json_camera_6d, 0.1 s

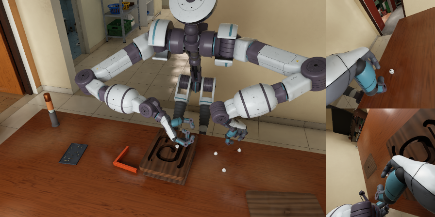R 149 109 1226, 100 3 -7, -4 98 -19, 15, tips 24 33 133, 26 83 135, 9 54 92. L 381 178 1400, 2 83 56, -87 29 -39, 16, tips 24 -33 133, 26 -84 135, 9 -54 93. Base. Camera 971, -2 -83 -56
{"right": {"position": [0.149, 0.109, 1.226], "rotation": [-0.065, -0.194, -0.979, -0.041, 0.981, -0.192], "gripper": 0.015, "thumb": [0.024, 0.033, 0.133], "index": [0.026, 0.083, 0.135], "middle": [0.009, 0.054, 0.092]}, "left": {"position": [0.381, 0.178, 1.400], "rotation": [0.485, 0.485, -0.728, -0.875, 0.288, -0.390], "gripper": 0.016, "thumb": [0.024, -0.033, 0.133], "index": [0.026, -0.084, 0.135], "middle": [0.009, -0.054, 0.093]}, "base": [0.000, 0.000, 0.000]}

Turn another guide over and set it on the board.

{"right": {"position": [0.149, 0.110, 1.226], "rotation": [-0.065, -0.194, -0.979, -0.041, 0.981, -0.192], "gripper": 0.015, "thumb": [0.024, 0.033, 0.133], "index": [0.026, 0.083, 0.135], "middle": [0.009, 0.054, 0.092]}, "left": {"position": [0.389, 0.189, 1.392], "rotation": [0.485, 0.485, -0.728, -0.874, 0.288, -0.391], "gripper": 0.016, "thumb": [0.024, -0.032, 0.133], "index": [0.026, -0.084, 0.135], "middle": [0.009, -0.054, 0.093]}, "base": [0.000, 0.000, 0.000]}
